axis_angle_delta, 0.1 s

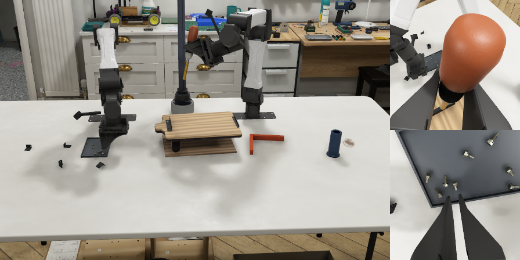R 362 -297 28, 5 2 -100, -100 5 -5, 10. L 228 16 357, -22 -89 -39, -83 38 -41, 29. Camera 1876 -40 835, -90 5 -44, 5 100 0

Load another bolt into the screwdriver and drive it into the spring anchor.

right position: -0.1 -0.1 -0.1; rotation: -0.36 0.34 0.87 0.7
left position: 0.0 0.0 0.0; gripper: 1.9
